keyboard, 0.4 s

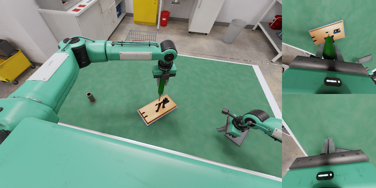R 467 689 223, -17 98 9, 48 0 88, 2. L 118 509 430, 3 100 0, 100 -3 9, 33. Base. Camera 773, 0 82 57, 100 0 0

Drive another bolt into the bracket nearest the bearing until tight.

R> a90 r17 w24 i4 q1 j8 x2 L> a32 r39 w8 k8 e7 l12 x10
